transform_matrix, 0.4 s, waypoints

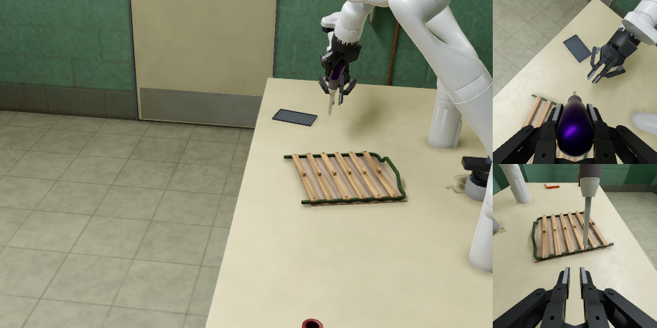R 436 -302 151, 0 83 -56, 100 0 0, 15. L 457 -160 301, 13 -47 -88, -80 -57 19, 36. Camera 543 1535 884, 9 -87 -48, -99 -12 3
right matrix: -0.002 1.000 0.001 0.436 0.558 0.000 0.830 -0.302 0.830 0.002 -0.558 0.151; gripper: 0.015
left matrix: 0.589 -0.798 0.128 0.457 -0.675 -0.573 -0.466 -0.160 0.445 0.188 -0.876 0.301; gripper: 0.036

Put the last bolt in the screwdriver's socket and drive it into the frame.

right matrix: -0.002 1.000 -0.001 0.436 0.556 0.002 0.831 -0.329 0.831 0.001 -0.556 0.224
left matrix: 0.589 -0.798 0.124 0.532 -0.758 -0.599 -0.258 -0.130 0.280 0.058 -0.958 0.262; gripper: 0.000
